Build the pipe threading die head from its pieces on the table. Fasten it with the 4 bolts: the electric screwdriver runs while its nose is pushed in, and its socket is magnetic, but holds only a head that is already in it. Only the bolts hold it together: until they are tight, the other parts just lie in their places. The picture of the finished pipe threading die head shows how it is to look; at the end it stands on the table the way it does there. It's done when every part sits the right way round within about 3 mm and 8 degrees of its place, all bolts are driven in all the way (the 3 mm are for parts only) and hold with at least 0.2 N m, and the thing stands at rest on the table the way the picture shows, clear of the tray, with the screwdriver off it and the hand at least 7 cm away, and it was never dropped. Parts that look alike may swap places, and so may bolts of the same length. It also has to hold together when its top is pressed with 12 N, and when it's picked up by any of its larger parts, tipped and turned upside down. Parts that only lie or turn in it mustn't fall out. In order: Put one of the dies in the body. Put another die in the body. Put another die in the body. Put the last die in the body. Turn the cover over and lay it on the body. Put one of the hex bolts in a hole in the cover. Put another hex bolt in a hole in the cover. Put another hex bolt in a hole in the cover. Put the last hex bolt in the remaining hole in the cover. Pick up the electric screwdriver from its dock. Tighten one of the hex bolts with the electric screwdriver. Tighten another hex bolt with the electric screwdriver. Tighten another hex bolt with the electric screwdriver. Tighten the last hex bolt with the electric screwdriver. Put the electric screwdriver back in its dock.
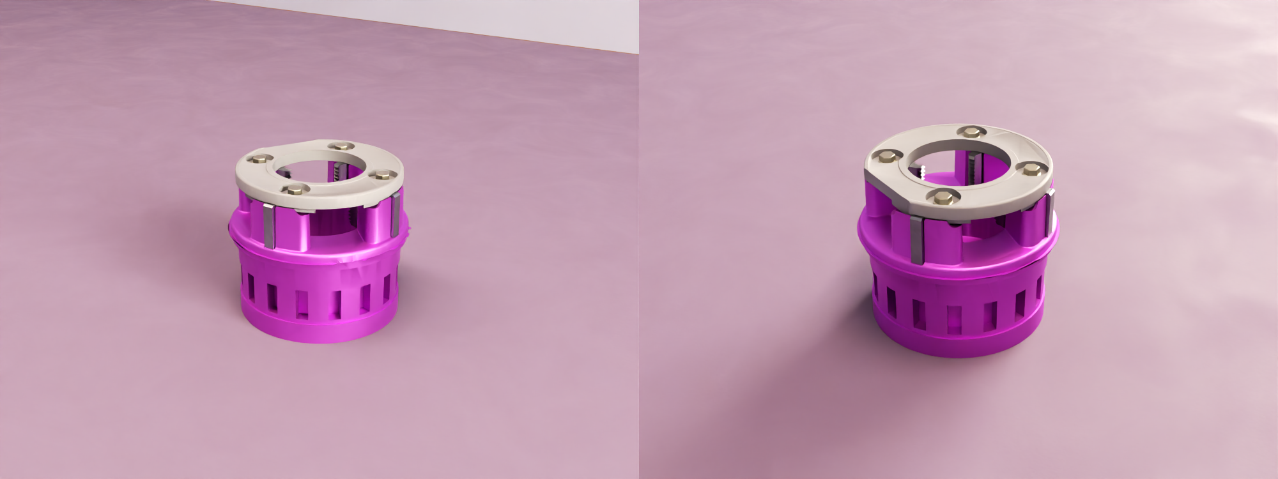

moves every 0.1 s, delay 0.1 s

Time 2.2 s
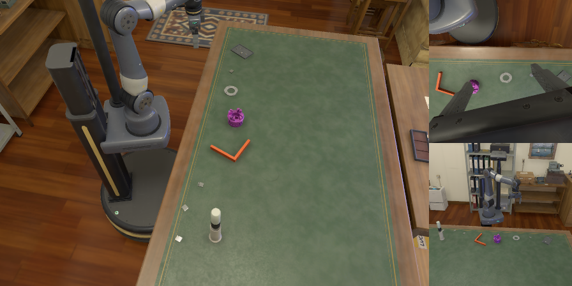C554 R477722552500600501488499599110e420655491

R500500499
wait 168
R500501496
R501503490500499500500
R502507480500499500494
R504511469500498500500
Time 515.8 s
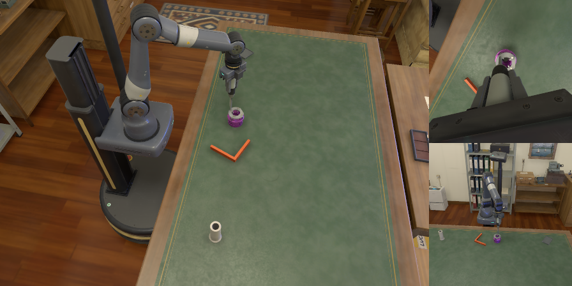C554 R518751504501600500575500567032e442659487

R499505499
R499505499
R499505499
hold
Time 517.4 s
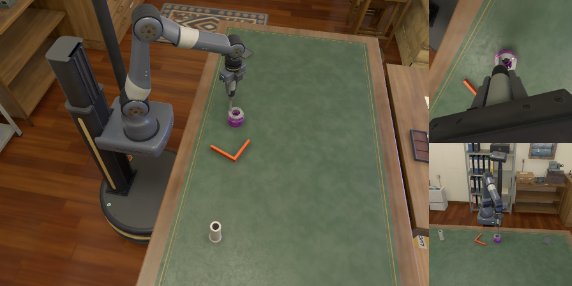C554 R518754504501600500575500567032e443659487

hold
R499505499
hold
hold
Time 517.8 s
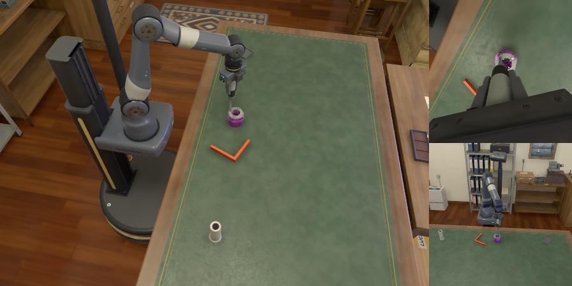C554 R518754504501600500575499567032e443659487

hold
hold
hold
hold
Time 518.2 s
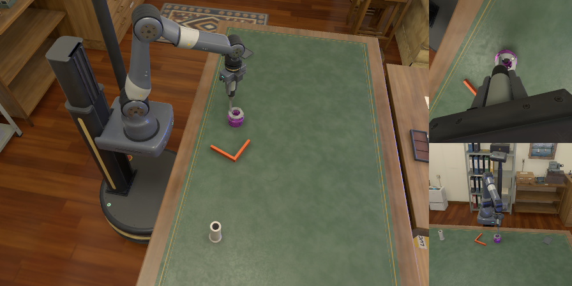C554 R518754504501600500575499567032e443659487

hold
hold
hold
R500505500
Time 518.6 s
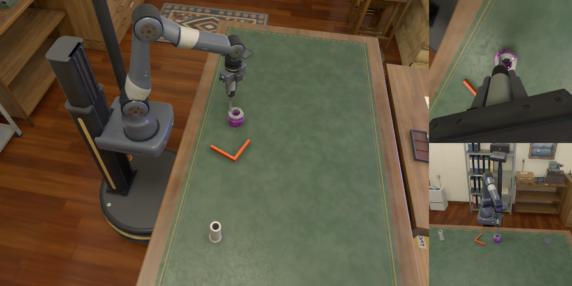C554 R518754504501600500575499567032e443659487

hold
hold
R499504499
hold
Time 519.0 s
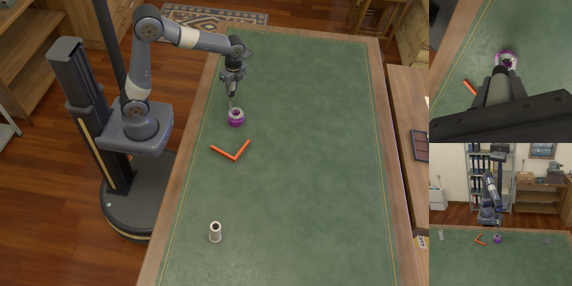C554 R518754504501600499575500567032e444659487

R499505499
hold
hold
hold
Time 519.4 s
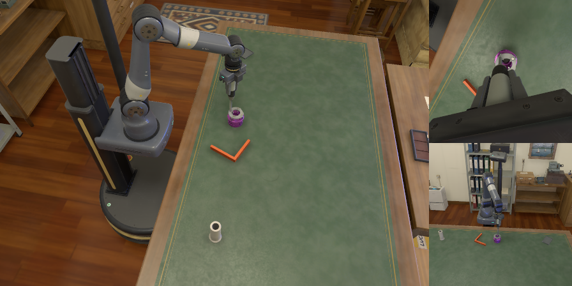C554 R518755504501600500575500567032e443659487

hold
hold
hold
R499505499
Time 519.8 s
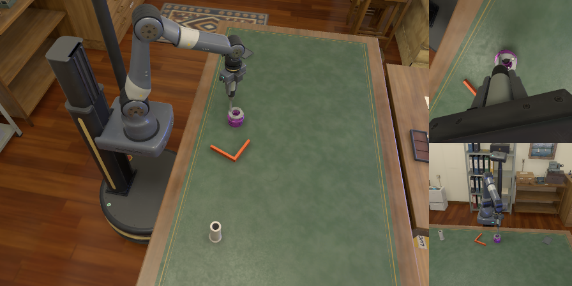C554 R518755504501600500575500567032e443659487

hold
hold
hold
hold
